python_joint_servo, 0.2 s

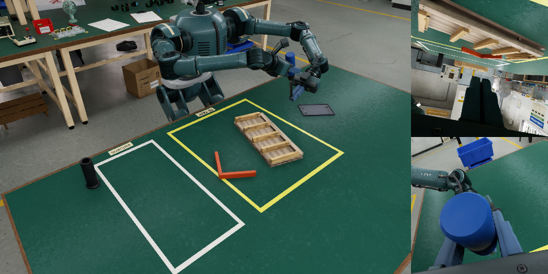R joints 97 30 -86 77 -38 46 -47, 568 28 1041, 12 92 -38, 98 -16 -8, 35. L joints 88 42 -99 78 -24 48 99, 560 72 891, 8 -90 -42, 100 9 0, 2. Torso joints 267. Base. Camera 1223 -915 1535, -63 49 -60, 62 78 -1
right.servo_j([1.684, 0.523, -1.500, 1.337, -0.666, 0.808, -0.828])
right.gripper.move(0.035)
left.servo_j([1.536, 0.729, -1.720, 1.367, -0.418, 0.840, 1.732])
left.gripper.move(0.002)
torso.move(0.267)
base.move(0.000, 0.000, 0.000)

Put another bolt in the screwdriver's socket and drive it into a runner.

right.servo_j([1.687, 0.524, -1.505, 1.345, -0.673, 0.802, -0.825])
right.gripper.move(0.001)
left.servo_j([1.534, 0.731, -1.717, 1.369, -0.415, 0.842, 1.728])
left.gripper.move(0.000)
